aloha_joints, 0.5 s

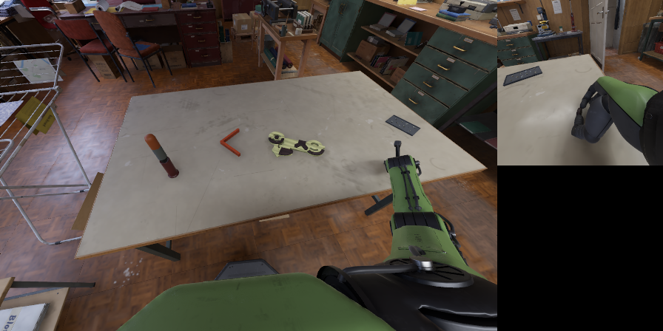R joints 23 46 46 -43 111, 522 -707 770, 61 -17 -77, -27 -96 0, 8, tips 18 30 107, 18 63 107, 6 45 63, -10 43 56. Torso joints 638. Base. Head -5 54. Camera 123 -7 1384, 59 -5 -81, -9 -100 0
[0.406, 0.801, 0.812, -0.755, 1.932, 0.09, 0.018, 0.030, 0.107, 0.018, 0.063, 0.107, 0.006, 0.045, 0.063, -0.010, 0.043, 0.056, 0.638, 0.000, 0.000, 0.000, -0.086, 0.941]

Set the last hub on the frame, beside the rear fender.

[0.401, 0.800, 0.804, -0.733, 1.936, 0.00, 0.019, 0.037, 0.104, 0.019, 0.057, 0.105, 0.006, 0.045, 0.063, -0.011, 0.043, 0.055, 0.638, 0.000, 0.000, 0.000, -0.087, 0.940]
